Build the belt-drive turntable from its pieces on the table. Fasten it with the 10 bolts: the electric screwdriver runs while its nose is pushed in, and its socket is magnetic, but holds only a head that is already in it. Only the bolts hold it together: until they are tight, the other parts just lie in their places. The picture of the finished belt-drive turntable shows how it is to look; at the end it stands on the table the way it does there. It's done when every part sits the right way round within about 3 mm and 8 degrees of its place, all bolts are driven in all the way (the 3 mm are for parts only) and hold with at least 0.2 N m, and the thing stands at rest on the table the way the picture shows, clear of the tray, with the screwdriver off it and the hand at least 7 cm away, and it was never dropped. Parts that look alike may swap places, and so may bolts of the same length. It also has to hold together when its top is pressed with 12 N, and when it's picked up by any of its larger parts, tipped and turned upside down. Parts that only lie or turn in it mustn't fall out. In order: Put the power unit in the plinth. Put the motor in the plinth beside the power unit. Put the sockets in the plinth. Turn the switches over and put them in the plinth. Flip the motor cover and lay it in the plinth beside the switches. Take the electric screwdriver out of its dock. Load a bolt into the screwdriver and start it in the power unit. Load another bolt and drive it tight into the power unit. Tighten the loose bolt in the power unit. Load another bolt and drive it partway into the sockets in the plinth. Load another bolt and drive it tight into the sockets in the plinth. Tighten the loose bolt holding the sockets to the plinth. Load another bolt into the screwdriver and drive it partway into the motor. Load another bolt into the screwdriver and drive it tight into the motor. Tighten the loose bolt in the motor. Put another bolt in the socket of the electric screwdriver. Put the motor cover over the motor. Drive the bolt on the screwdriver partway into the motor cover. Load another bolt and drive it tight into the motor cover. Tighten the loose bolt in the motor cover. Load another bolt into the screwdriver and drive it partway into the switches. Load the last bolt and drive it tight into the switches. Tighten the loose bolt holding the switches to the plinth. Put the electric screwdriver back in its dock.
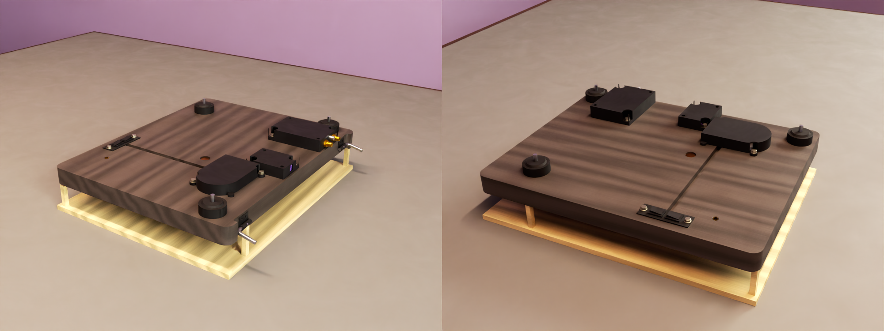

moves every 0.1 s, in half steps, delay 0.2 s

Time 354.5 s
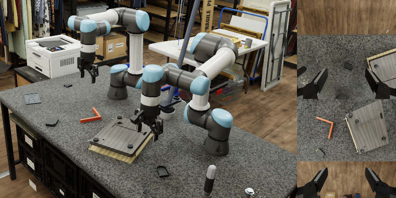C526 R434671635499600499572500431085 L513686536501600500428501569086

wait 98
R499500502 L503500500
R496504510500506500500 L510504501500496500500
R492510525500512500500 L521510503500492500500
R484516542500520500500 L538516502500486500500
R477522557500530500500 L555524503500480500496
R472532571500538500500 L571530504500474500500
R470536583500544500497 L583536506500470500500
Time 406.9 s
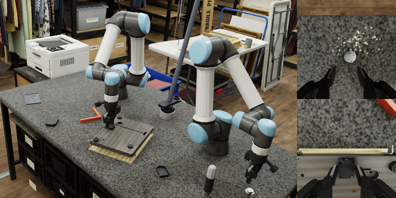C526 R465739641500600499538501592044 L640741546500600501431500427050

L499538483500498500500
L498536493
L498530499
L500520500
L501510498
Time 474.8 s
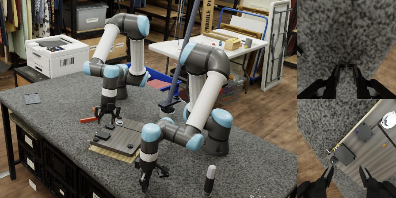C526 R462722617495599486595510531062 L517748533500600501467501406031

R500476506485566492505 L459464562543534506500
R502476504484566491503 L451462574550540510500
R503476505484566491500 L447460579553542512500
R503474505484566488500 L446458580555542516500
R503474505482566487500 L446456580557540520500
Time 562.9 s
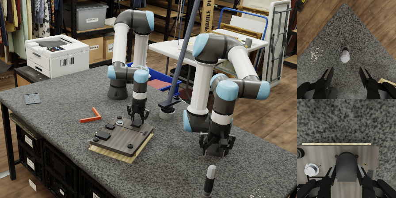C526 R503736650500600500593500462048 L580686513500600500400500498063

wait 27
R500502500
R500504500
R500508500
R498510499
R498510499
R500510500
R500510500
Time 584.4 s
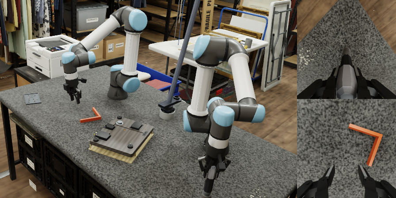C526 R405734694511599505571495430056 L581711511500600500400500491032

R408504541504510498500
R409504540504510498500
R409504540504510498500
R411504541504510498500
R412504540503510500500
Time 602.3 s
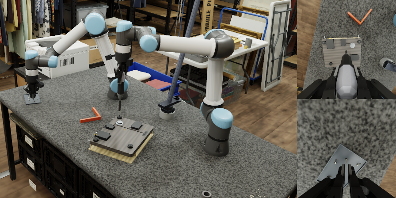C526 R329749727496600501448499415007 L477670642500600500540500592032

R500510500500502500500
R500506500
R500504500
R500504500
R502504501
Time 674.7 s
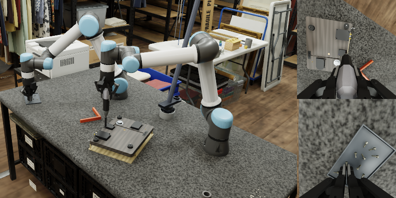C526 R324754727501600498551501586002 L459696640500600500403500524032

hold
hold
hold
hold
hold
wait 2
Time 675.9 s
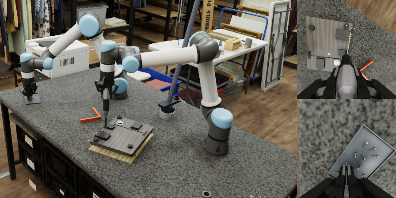C526 R324754727501600498551501586002 L459696640500600500403500524032

hold
hold
hold
hold
hold
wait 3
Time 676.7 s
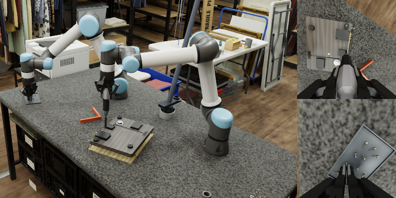C526 R324754727501600498551501586002 L459696640500600500403500524032

hold
hold
hold
hold
L500496500
R500498500 L500492500
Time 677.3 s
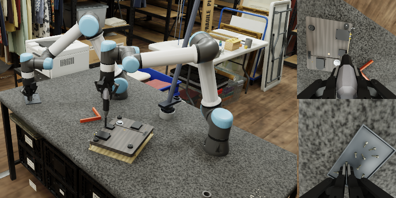C526 R324754727501600498551501586002 L459696640500600500403500524032

R500492500 L501488498
R500486500 L501480498
R504482498500502500500 L503476500
R512480492500506497500 L507470501
R527480484501514493500 L516460503
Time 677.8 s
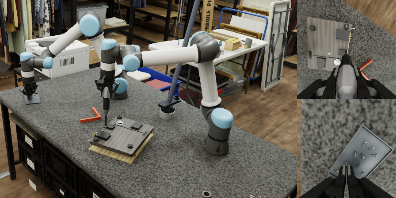C526 R324752727501600498551501586002 L459694640499600500403499524032

R542482476501524487500 L527452502
R562486466500534482500 L539444505
R577488458500540479500 L549440505
R585490455503546476500 L553438507
R590490452504548474500 L547446507
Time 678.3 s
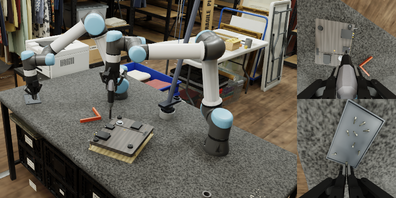C526 R334748721510600497566496575002 L465683640499600500403499524032

R590492449507548474500 L536458508
R590488443508548473500 L524470506
R589488445509546471500 L514484502
R589486447512546471500 L506494500
R587486449514546472500 L501500498
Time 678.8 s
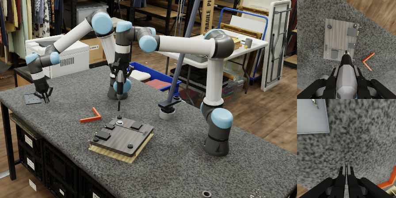C526 R361745706532595492590473534002 L476670642499600500403499524032

R589486447515544471500 L500502500
R590486449516542469500 L500502500
R589488450518542470500 L500502500
R586488451521542470500
R587490449522540469500 L500500500
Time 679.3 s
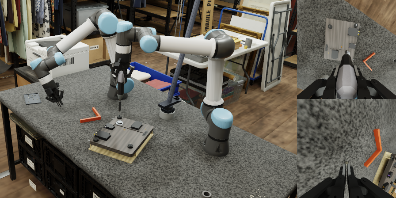C526 R383742693550586488586450494002 L477671642499600500403500524032

R587490449523538467500
R590488449525538469500
R589486450528536468500
R588488452529534467500
R590490452530532465500 L500498500
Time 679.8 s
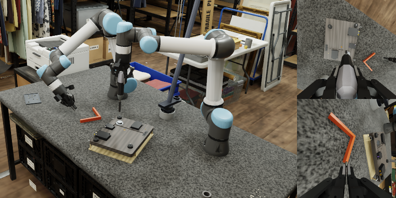C526 R408739679567573484559435453002 L477671642499600500403499524032

R590488449532532467500
R589486447533530468500
R590486449535528467500
R586488451535526467500
R585488449536524465500
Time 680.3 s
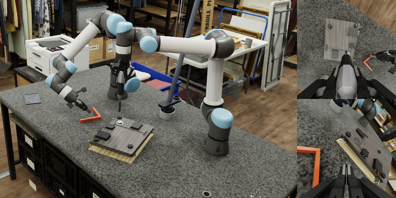C526 R435735664582554481518445419002 L477671642499600500403499524032

R583488448536522465500
R585488449538520466500
R583488451536518468500
R576490455532516470500
R563494465525512477500
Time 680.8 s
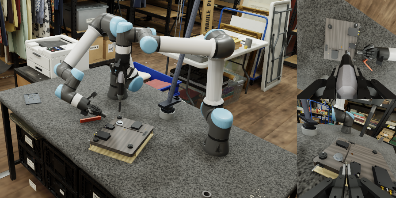C526 R456732652591536479489473404002 L477671642499600500403499524032

R551496473519508482500
R536498481512506489500
R522500490
R511500496
R508500499
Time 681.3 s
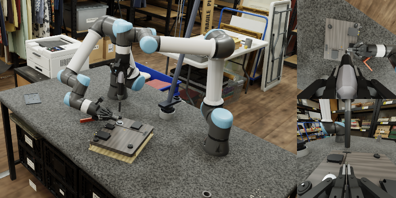C526 R473730643595523477477499403002 L477671642499600500403499524032

hold
hold
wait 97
L500500500
L502512501
L503524503
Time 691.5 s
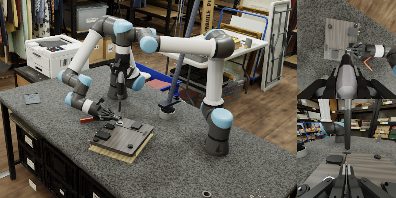C526 R474730643595523477476499403002 L477671642499600500403499524032

L502526504
L499522502
L500516500
L500510500
R500498500 L500506500
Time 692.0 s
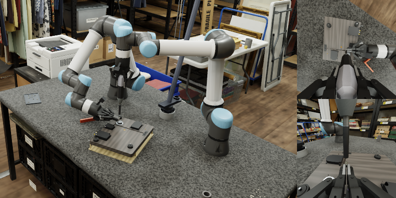C526 R474730643595523477476499403002 L477677643499600500403499524032

L500504500
L500502500
hold
L500500500
L501500498
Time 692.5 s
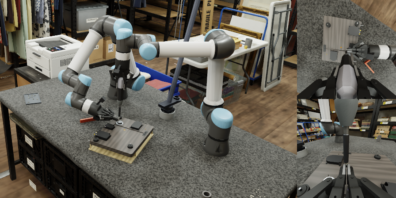C526 R474730643595523477476499403002 L477680643499600500403499524032

L503500500
L503500500
L501498498
L497498497
L494498500
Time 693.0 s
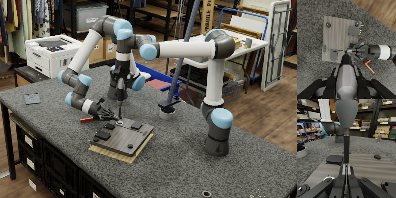C526 R474730643595523477476499403002 L477680643499600499403499524032

L495498503
L499498504
L503498503
L503498500
L503498497
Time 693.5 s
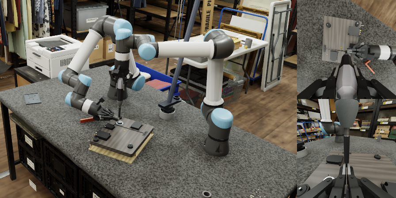C526 R474730643595523477476499403002 L477680643500600499403500524032

hold
L497498497
hold
L497498503
hold
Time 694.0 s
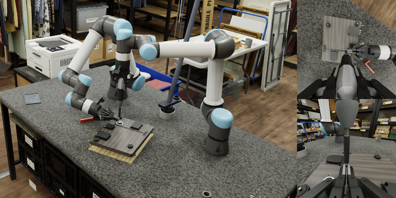C526 R474730643595523477476499403002 L477680642500600500403500524032

L502498504
L503500500
L503500497
hold
L498500499
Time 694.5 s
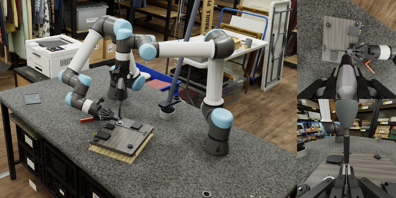C526 R474730643595523477476499403002 L477680643499600499403500524032

hold
L499500502
hold
L502500501
hold
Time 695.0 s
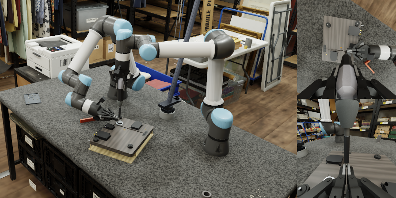C526 R474730643595523477476499403002 L477681643500600500403500524032

L500498500500504500500
L500500500500534500500
L499500502500570500500
L499500502500590500500
L499500502500596500500
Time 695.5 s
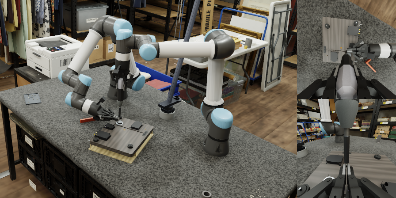C526 R474730643595523477476499403002 L477681643499600499406500535033

L500500500502600501500
L500500500502600501500
L499500502502600501500
L499500502502598501500
L499502502502594501500
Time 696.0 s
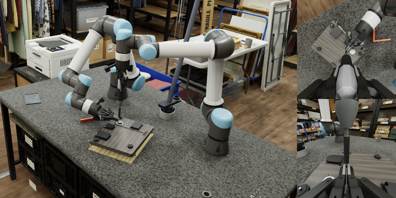C526 R474730643595523477476499403001 L477681643500600500462500592033

L499500502503592500500
R501498498500500497500 L499500502503584500500
L500502500502572501500
R500500500 L500502500502544501500
L500502500504516501500
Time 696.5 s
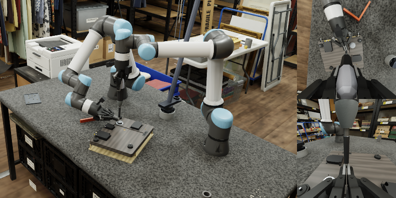C526 R474730643595522477477499403001 L477681643501600499556500583033

hold
L499500502502500501500
hold
hold
hold
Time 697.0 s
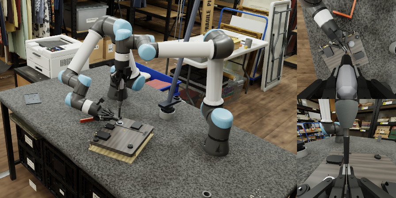C526 R474730643595522477477499403001 L477681643501600500572500570032

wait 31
R501500498500500500514
R501500498500500500503
hold
hold
L500492500
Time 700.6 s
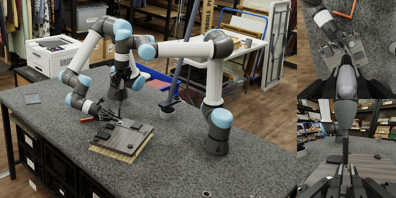C526 R474730643595522477477499403016 L477681643501600500572499570032

L500484500
R496500502 L500474500
R490498505 L500462500
R485498505 L500460500
R483498504 L500468500
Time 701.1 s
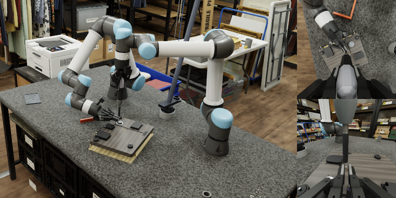C526 R474730643595522477477499403008 L477679643501600500572499570032

R483500504 L499480502
R486502504
R490502502
R497500500
hold
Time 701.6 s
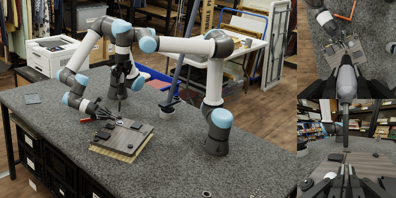C526 R470730644595522477476499403008 L477672643501600500572499570032

hold
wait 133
R500500500497500503500 L504498495500496500500
R503500500491496508500 L512498489500488500500
R506500500481492515500 L523498480500478500500
R510500498469488523500 L533498468500466500500
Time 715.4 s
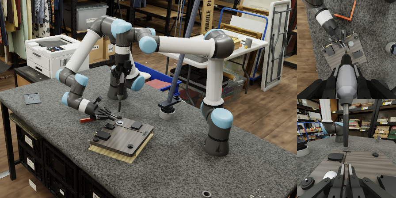C526 R470730644595522477477499403008 L477672643501600500571499570032

R513500498459484531500 L543500458500454500500
R515502498450478539500 L553502448498442499500
R520502496445472545500 L564502442498432499500
R521504494443468546500 L570500439498430499500
R518502495445466545500 L570500436498430499500
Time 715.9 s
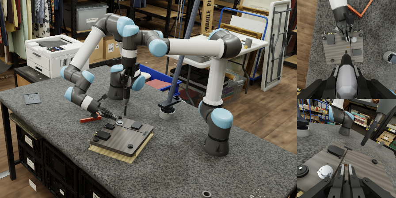C526 R472730644590538480495463407008 L487673633500600500540500592033

R518502495446460546500 L569500433498428499500
R518502495449456546500 L568502435498430499500
R520502496453454544500 L567504436498430499500
R520502496457450542500 L565504435498430499500
R520502496459446541500 L565500435500430500500
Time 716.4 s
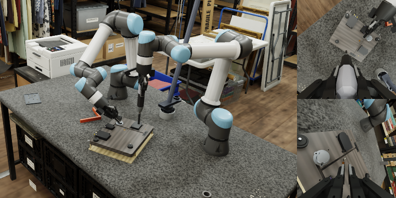C526 R478731642574565483548431445008 L507674615500600500472500596033

R520504496462444541500 L567496436500430500500
R518502495466440542500 L567496436498430499500
R517500496470438540500 L561498439498436499500
R517500496474436539500 L553498448500446497500
R517502496478434537500 L540498461500458497500
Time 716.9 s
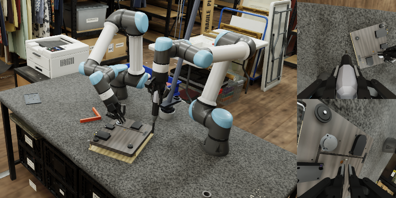C526 R483732640552585488586449508008 L525675598499600500418499557033

R518502497481432537500 L528498474498470499500
R518500497484430536500 L516498485500482500500
R517500496489432533500 L507496492500494500500
R517502496494436532500
R517502496498442527500
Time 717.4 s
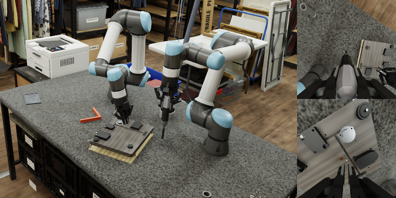C526 R487732639525597494571486569008 L535675588500600500403500524032

R513502498498456520500
R507502498499470513500
R504500498499482507500
R503500500499494504500
hold
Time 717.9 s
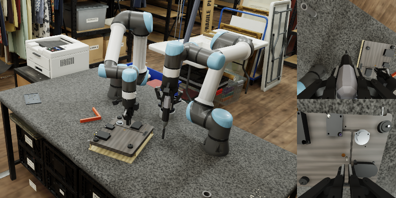C526 R491732638504600498532500595008 L536675588500600500403500524032

hold
hold
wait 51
R500504500
R500512503
R500522503
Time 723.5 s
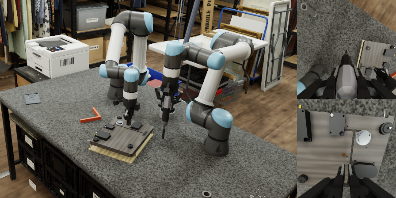C526 R491732638502600498530502595008 L536675588500600500403500524032

R500530503
R499528502
R499520502
R498512499
R501508498
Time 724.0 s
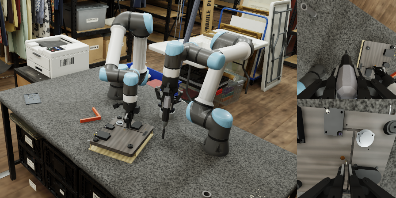C526 R491738639502600498530501595008 L536675588500600500403500524032

R500504500
R500502500
R500504500
hold
R500502500
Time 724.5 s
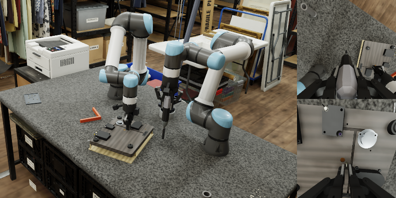C526 R491740639502600498530502595008 L536675588500600500403500524032

R500502500500500500492
hold
hold
hold
hold
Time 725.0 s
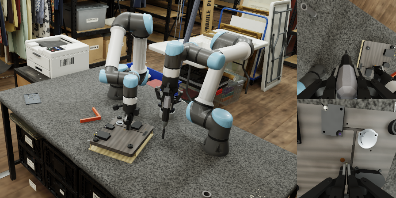C526 R491740639502600498530501595001 L536675588500600500403500524032

hold
hold
hold
hold
hold
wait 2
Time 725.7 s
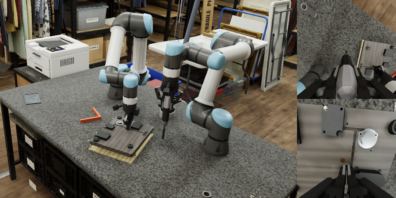C526 R491740639502600498530502595002 L536675588500600500403500524032

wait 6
R500500500
R499496502
R499492502
R500488500 L499498502
R498484499500506497500 L492498506
R497480500501512493500 L484496515
R493482502501524487500 L471494527
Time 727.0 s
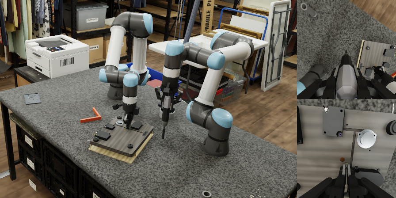C526 R491739639502600498530502595002 L535675588500600500403500524032

R492486503502538483500 L457494540
R489492504504554477500 L447494552
R486494504505564470500 L435492562
R485496502509568465500 L431492567
R482496503513570464500 L429492566
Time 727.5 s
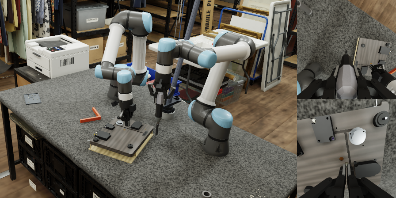C526 R489735639515599496557494582002 L526674597500600499403500524032

R482498503519570463500 L425492567
R483496504522568463500 L425492570
R482496505525566463500 L428492570
R482494503527564460500 L427492571
R483496504533560460500 L429490571
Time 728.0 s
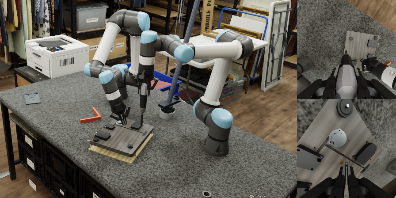C526 R485734640543590490588461528002 L506672615500600499403500524032

R482496505537558458500 L428488573
R480496504540556458500 L432490565
R482496503543552458500 L438494555
R482496503547548456500 L449496543
R483494504550546456500 L462498531
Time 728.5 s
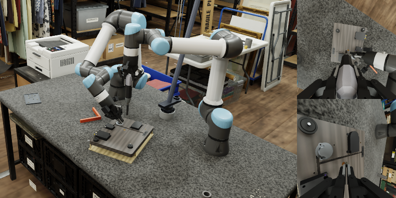C526 R480733642567572484564433463002 L486670634500600499403500524032

R482494505551542454500 L479500518
R480494504554538454500 L491502508
R482494503557532454500
R485494502555528455500 L500500500
R486496501551524460500 L500502500
